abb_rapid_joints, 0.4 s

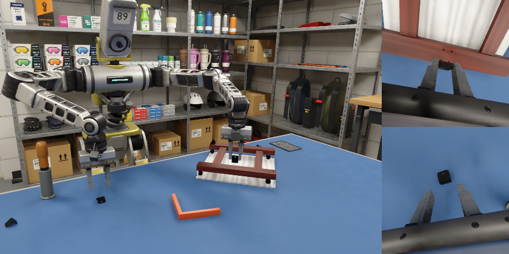R joints 95 39 -116 91 -86 67 54, 478 -199 60, 0 1 -100, -5 -100 -1, 43. L joints 93 33 -109 54 102 -77 -26, 583 298 104, 1 0 -100, 71 71 1, 25. Torso joints 374. Base. Camera 1395 -386 507, -83 49 -26, 51 86 1
T_ROB_R: MoveAbsJ [94.7,38.7,-115.8,90.9,-86.4,67.0,53.8], vmax, fine, tool0;
T_ROB_R: g_MoveTo 43.0;
T_ROB_L: MoveAbsJ [92.6,33.4,-109.0,54.1,102.0,-76.8,-26.0], vmax, fine, tool0;
T_ROB_L: g_MoveTo 25.0;
Set_torso [373.8];
Set_base [0.0,0.0,0.0];

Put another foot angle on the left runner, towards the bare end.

T_ROB_L: MoveAbsJ [90.0,32.6,-108.4,52.2,101.5,-74.8,-26.9], vmax, fine, tool0;
T_ROB_L: g_MoveTo 22.0;
